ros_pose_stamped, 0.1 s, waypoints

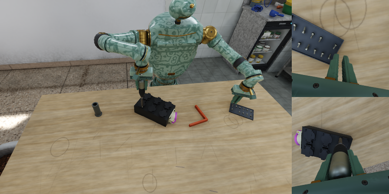R 516 -277 247, 1 0 -100, -17 -99 0, 34. L 532 330 76, -2 -8 -100, -33 -94 8, 10. Base. Camera 1116 -328 797, -69 8 -72, 12 99 1
right_pose: {position: {x: 0.5156, y: -0.2769, z: 0.2472}, orientation: {x: -0.997, y: 0.083, z: -0.004, w: 0.002}}
right_gripper: {position: 0.0341}
left_pose: {position: {x: 0.5324, y: 0.3302, z: 0.0757}, orientation: {x: 0.985, y: -0.169, z: -0.003, w: 0.039}}
left_gripper: {position: 0.0096}
base: {forward: 0.0000, left: 0.0000, turn_left: 0.000}

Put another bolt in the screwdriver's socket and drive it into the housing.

right_pose: {position: {x: 0.5153, y: -0.2769, z: 0.2483}, orientation: {x: -0.996, y: 0.088, z: 0.001, w: -0.001}}
right_gripper: {position: 0.0244}
left_pose: {position: {x: 0.5343, y: 0.3366, z: 0.0724}, orientation: {x: 0.973, y: -0.232, z: -0.002, w: 0.020}}
left_gripper: {position: 0.0098}
base: {forward: 0.0001, left: 0.0000, turn_left: 0.000}
